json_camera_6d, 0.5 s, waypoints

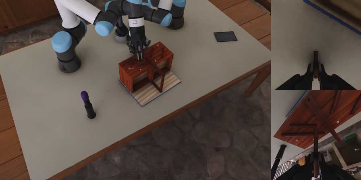R 24 -188 1157, 11 91 40, 98 -4 -18, 10. L -2 -268 1484, 0 55 83, -44 75 -49, 10. Camera 1119, 0 -55 -83
{"right": {"position": [0.024, -0.188, 1.157], "rotation": [0.147, -0.417, 0.897, 0.983, -0.041, -0.180], "gripper": 0.010}, "left": {"position": [-0.002, -0.268, 1.484], "rotation": [0.898, 0.366, -0.245, -0.440, 0.749, -0.494], "gripper": 0.010}}

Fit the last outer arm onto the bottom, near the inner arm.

{"right": {"position": [0.105, -0.238, 1.221], "rotation": [0.147, -0.760, 0.633, 0.989, 0.089, -0.122], "gripper": 0.000}, "left": {"position": [-0.003, -0.267, 1.485], "rotation": [0.898, 0.366, -0.245, -0.440, 0.750, -0.493], "gripper": 0.000}}
